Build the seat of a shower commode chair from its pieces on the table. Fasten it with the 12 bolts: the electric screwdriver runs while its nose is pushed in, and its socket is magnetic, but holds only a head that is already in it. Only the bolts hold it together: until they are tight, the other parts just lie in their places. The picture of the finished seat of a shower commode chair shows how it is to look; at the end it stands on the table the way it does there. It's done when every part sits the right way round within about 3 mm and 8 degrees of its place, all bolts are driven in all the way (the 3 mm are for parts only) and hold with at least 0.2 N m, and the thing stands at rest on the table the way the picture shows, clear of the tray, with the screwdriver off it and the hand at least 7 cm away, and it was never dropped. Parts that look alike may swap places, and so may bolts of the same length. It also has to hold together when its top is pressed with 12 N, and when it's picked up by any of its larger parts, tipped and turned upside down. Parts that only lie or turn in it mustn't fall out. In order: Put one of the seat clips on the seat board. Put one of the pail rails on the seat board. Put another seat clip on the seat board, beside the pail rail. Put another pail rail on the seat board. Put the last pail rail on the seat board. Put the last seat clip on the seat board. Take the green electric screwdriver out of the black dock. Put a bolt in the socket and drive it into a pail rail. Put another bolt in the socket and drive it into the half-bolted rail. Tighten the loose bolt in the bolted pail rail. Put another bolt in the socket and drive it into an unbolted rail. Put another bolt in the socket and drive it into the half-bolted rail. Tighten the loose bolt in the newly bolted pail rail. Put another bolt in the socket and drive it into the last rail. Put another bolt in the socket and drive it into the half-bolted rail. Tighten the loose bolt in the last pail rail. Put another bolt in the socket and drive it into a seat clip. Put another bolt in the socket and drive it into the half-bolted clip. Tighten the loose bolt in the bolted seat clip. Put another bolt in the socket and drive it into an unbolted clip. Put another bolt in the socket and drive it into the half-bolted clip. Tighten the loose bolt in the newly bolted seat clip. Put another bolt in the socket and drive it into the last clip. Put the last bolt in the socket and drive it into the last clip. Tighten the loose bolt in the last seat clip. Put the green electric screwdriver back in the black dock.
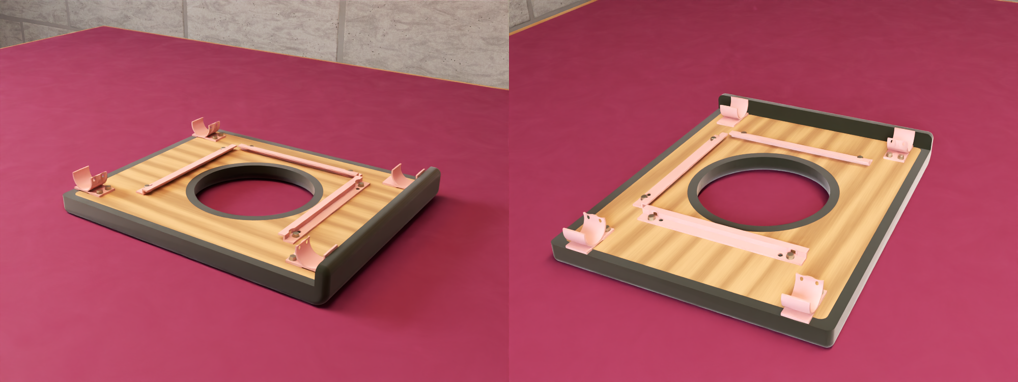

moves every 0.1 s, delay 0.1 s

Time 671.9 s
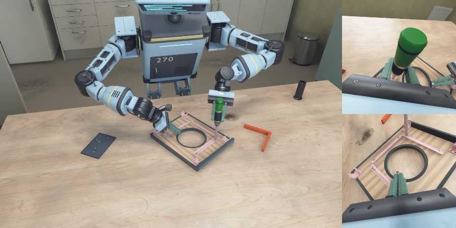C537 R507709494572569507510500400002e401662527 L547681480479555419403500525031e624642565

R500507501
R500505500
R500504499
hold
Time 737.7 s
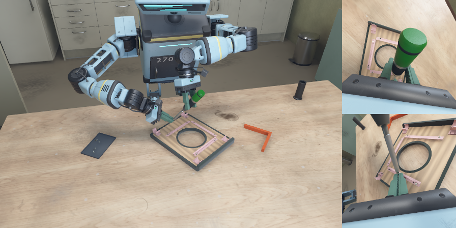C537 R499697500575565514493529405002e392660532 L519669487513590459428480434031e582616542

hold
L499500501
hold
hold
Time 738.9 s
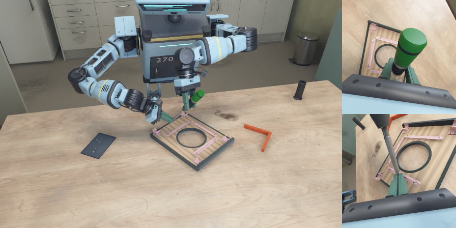C537 R499697500575565514493529405002e392660532 L519670487513590459428480434031e582616542

L500499502501500499500
L498499501
L497499500
L498499499498505502500
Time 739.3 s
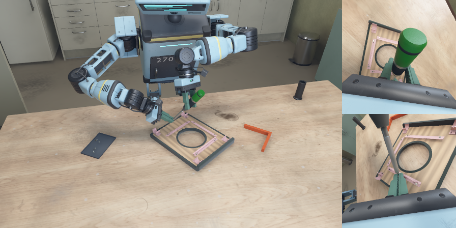C537 R499697501575565515493530405002e392660532 L519670487514590459428480433031e581616542

L499500499494511504500
L499500500491515506500
L499499500491516506500
L497499499491516505500e524504508
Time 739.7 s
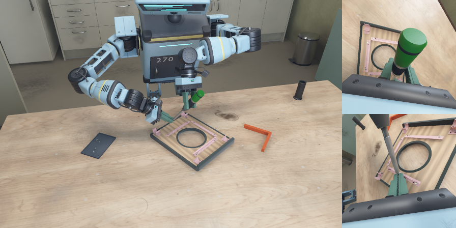C537 R499697500575565515493529405002e392660532 L518670487498585448419468451031e591618544

L497498498491516505500
L497498499491516505500
L498498499491516506500
L498498500491515506500
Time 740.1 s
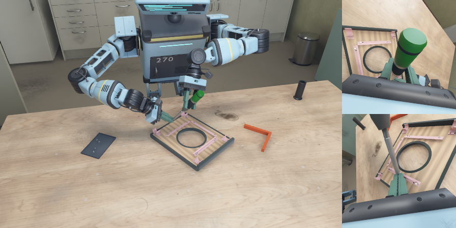C537 R499697500575565514493529405001e392660532 L517669486477576439413456477031e601622548

L497498500491515506500
L497498500490516505500
L498498500490516506500
L498498500491516506500
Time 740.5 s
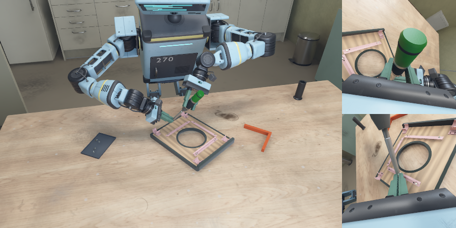C537 R499697500575565514493529405001e392660532 L516669486457564437415447504031e609628552

L498498500491515506500
L498498501490515506500e514507510
L498498502490515506500
L498497502491516505500
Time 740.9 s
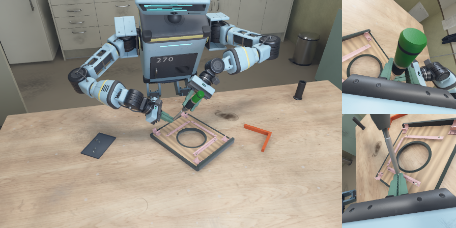C537 R499697500575565514493530405002e392660532 L515669486440553440423443527031e616632557

L498497501491516505500
L499498500493511504500
hold
L501498500
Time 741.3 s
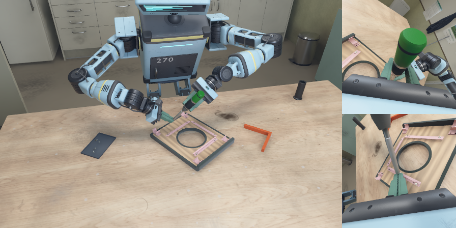C537 R499697500575565514493529405001e392660532 L514668487426542448434442547031e617630558

hold
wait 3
L500499500
hold
hold
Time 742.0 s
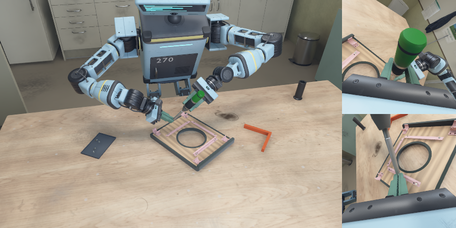C537 R499697500575565514493529405002e392660532 L514668486426542447433442547031e617630558

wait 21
L500499500
L500500501
hold
R500500500500500500514
R500500500500500500508 L500499500
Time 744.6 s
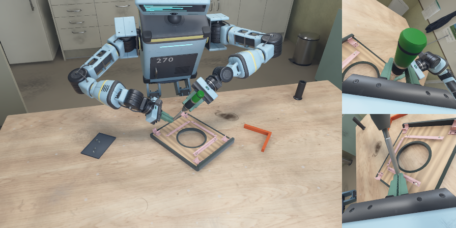C537 R499697500575565514493530405003e392660532 L514668487426542447433442547031e617630558

hold
hold
hold
hold
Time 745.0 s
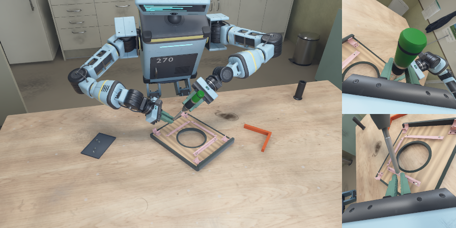C537 R499697500575565514493530405009e392660532 L514668487426542447433442547031e617630558

hold
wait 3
R499498500
R495496500
R486494497499499501500 L500500504499501499500
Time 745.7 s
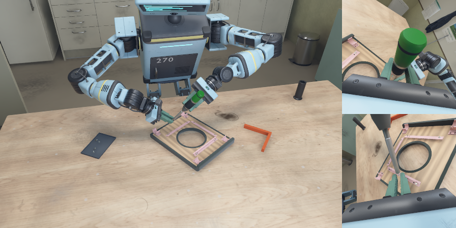C537 R498696500575565514493530405009e391660532 L514668487426542447433442547031e617630558

R475495492496497504500 L500500509497502497500
R466499488492494507500 L501500519494504493500
R459505488489491509500e487487508 L501500532491507489500
R455509489488489511500 L501500541488509486500
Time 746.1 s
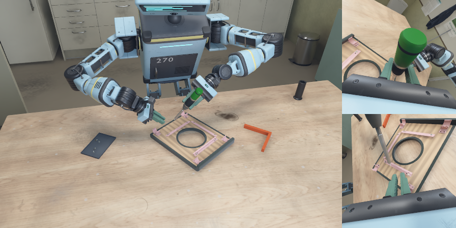C537 R482696495566574513500516401009e386656535 L514668497428546448431457558031e620630561

R454510488488488512500 L501501546486511484500
R453510487489487512500 L503503547486512484500
R453506485489487512500 L504503546486512484500e510486513
R452506484490487512500 L503506542488512485500
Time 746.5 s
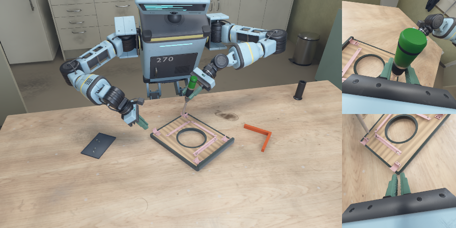C537 R464699490551585510515503401009e381652539 L516669514430551450435484574031e625627567

R450507486490487512500 L501509535490510487500
R450508487491486513500 L501514523494507492500
R451507486492486513500e493491505 L501516511497503496500
R452506486493485513500 L501514503
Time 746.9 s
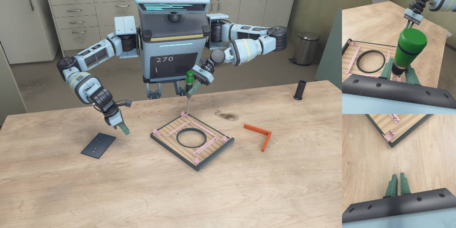C537 R441703483531595506538493408009e377649542 L516675525432555451442500581031e627628568

R451505486493485513500 L501509501
R451505486494485513500 L500504501
R452507486495485513500 L500501500
R454509486495486513500 L500500500
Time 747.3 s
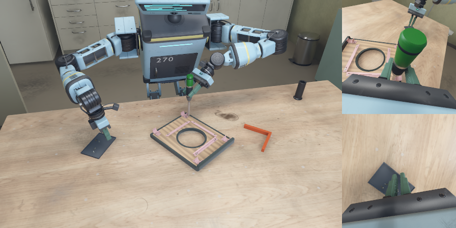C537 R420706477512599503559495419009e376647543 L516677525433555451442500581031e627630568

R459511487496487512500e499497500
R470513491498490509500
R484515496499495505500
R494515500
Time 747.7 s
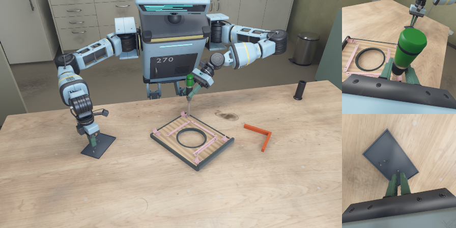C537 R409712474501600501568500427009e376647543 L516677525433555451442500581031e627630568

R499512500
R500507500
hold
R500500500
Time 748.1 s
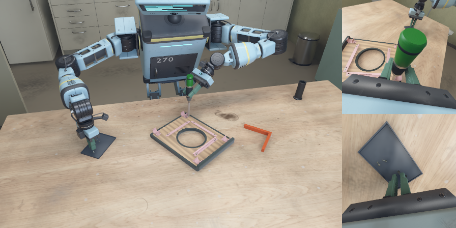C537 R409714474501600500568500427009e376648543 L516677525433555451442500581031e627630568

hold
hold
hold
hold
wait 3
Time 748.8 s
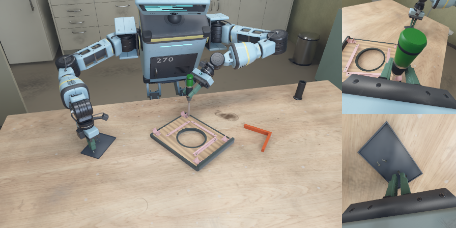C537 R409714474501600500568500427009e376648543 L516677525433555451442500581031e627630568

hold
hold
hold
hold
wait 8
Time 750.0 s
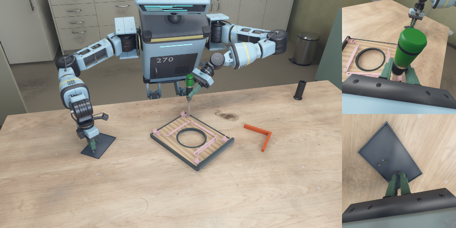C537 R409714474501600500568500427009e376648543 L516677525432555451442500581031e627630568

hold
hold
hold
hold
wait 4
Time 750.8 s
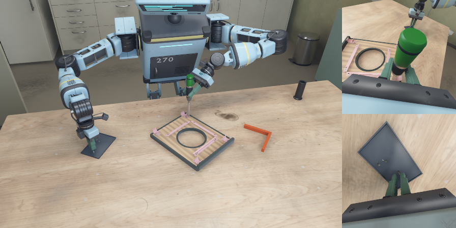C537 R409714474501600500568500427009e376648543 L516677525433555451442500581031e627630568

hold
hold
hold
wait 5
R502501501500500500503
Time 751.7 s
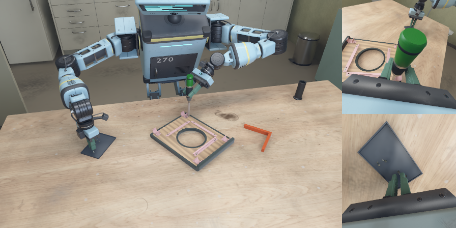C537 R409714474501600500568500427009e376648543 L516677525433555451442500581031e627630568

R506502505499502501500 L498500502
R507504507499503501500 L497500503
R505505504 L498500503
R502506501 L499501501
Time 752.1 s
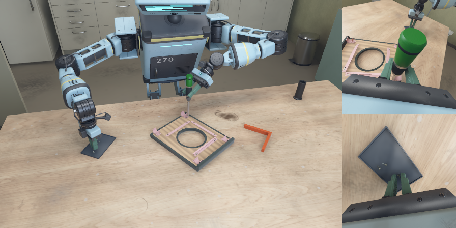C537 R411716476500600499566500425012e375649544 L515677526432555451442500581031e626631567

R501506500 L500501501
R500504499
L500500501
R500501500500500500494
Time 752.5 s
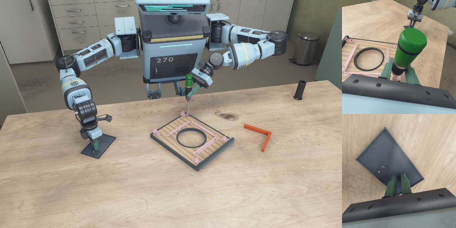C537 R411717476500600500566500425012e376649543 L515678526432555451442500581031e626632567

L499501500
hold
hold
L501500500
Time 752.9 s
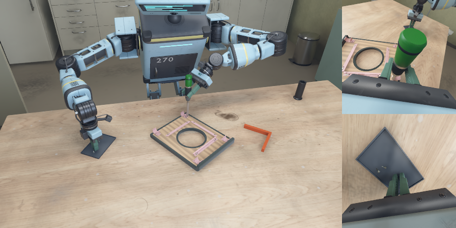C537 R411717476500600500566500425006e376649544 L515678526432555451442500581031e626632567

R500500501
R498499501
R496499502
R495499503
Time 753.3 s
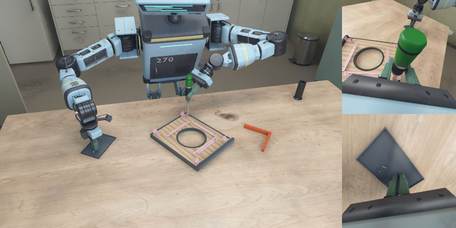C537 R411717476500600500566500425006e375649544 L515678526432555451442500581031e626632567

R496500504
hold
R499500501
R500500500500500500506
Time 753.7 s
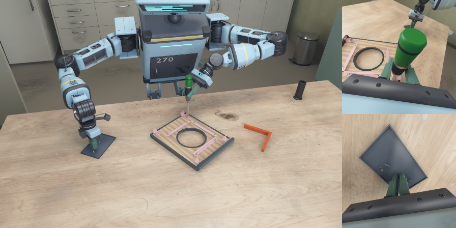C537 R409717477500600500566500425006e374649545 L515678526432555451442500581031e626632567

hold
R500500500
hold
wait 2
R500498501
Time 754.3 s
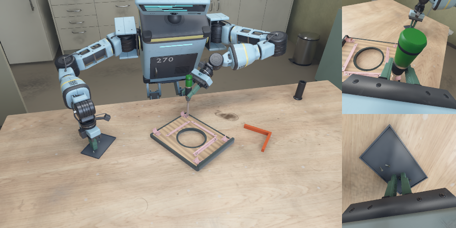C537 R409717477500600500566500425012e374649545 L515678526432555451442500581031e626632567

R499494501
R497492499500500500497
R493493494
R491496492
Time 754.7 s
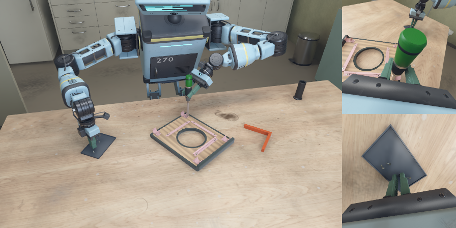C537 R407714476500600500566500425009e374648545 L515678526433555451442500581031e626632567

R494498495
hold
hold
hold
hold
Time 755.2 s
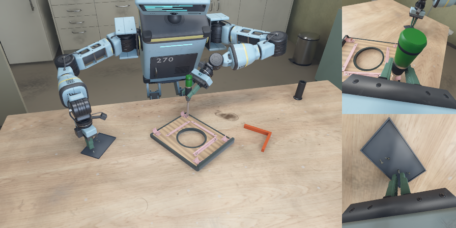C537 R406714475500600500566500425009e374648545 L515678526432555451442500581031e626632567

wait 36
R500501500500498499500
R501504499500496499500 L500500499
R501506499500496500500 L501501498
R501506499
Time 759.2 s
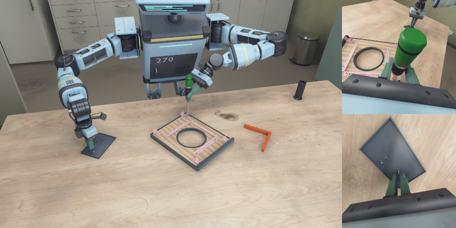C537 R407715475500600500570500428009e375649545 L515679526433556451442500581031e626632567

R500505500500499500500 L501501499
R500504500 L500501500
R500503500
R500502500
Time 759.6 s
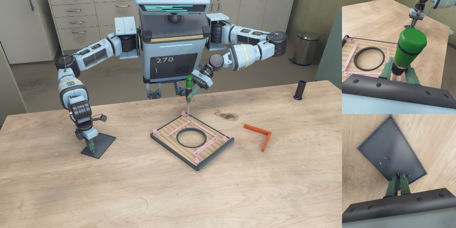C537 R407717475500600500570500429009e375649544 L515679526433555451442500581031e626633567

hold
R500501500
R500501500500500500491
hold
hold
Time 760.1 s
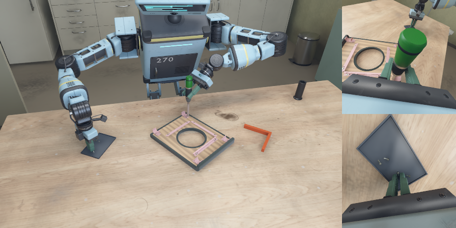C537 R406717475500600500570500429002e375650545 L515679526432555451442500581031e626633567

hold
hold
hold
hold
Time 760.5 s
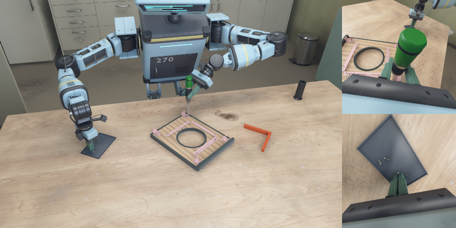C537 R407717475500600500570500429002e375650545 L515679526432555451442500581031e626633567

hold
hold
hold
hold
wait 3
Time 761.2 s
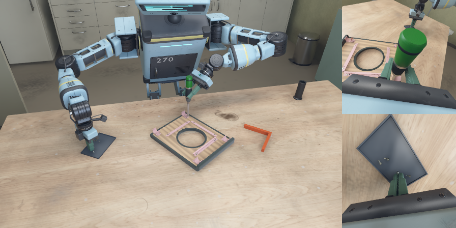C537 R407717475500600500570500429002e375650544 L515679526432555451442500581031e626633567

hold
L499500501
L499500502
L499500503
L499500502
L499500502
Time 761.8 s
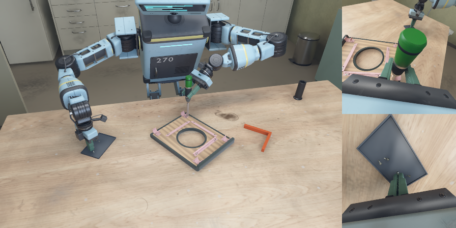C537 R407717475500600500570500429002e375650544 L515679526433555451442501581031e626633567

hold
hold
L500500499
L501500498
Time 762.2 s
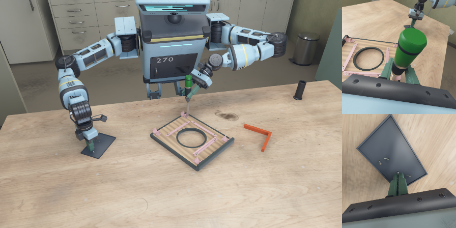C537 R407717475500600500570500429002e375650544 L515679526433555451442501581031e626633567

hold
hold
hold
hold
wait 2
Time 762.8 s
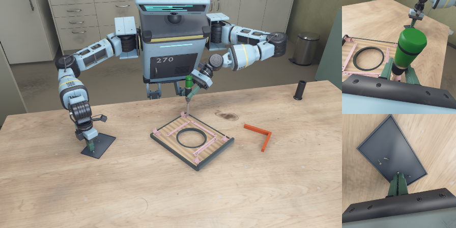C537 R407717475500600500570500429002e375650544 L515679526432555451442500581031e626633567

hold
hold
hold
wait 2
R500497500 L500500500
